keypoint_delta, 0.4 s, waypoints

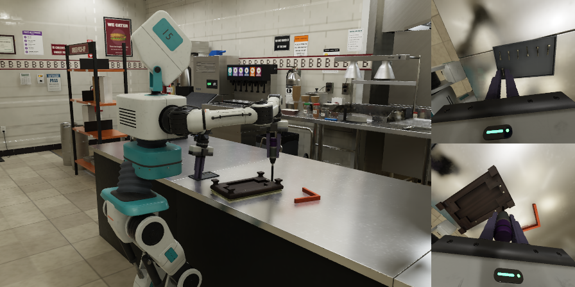R 274 405 1696, 0 100 1, 99 0 -15, 33. L -95 571 1890, -13 99 -9, 82 16 56, 12. Base. Camera 588, 0 20 98, 100 0 0

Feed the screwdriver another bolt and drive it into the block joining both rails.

R500503500532501495467501505 L500501499496500497504502503 B500500500
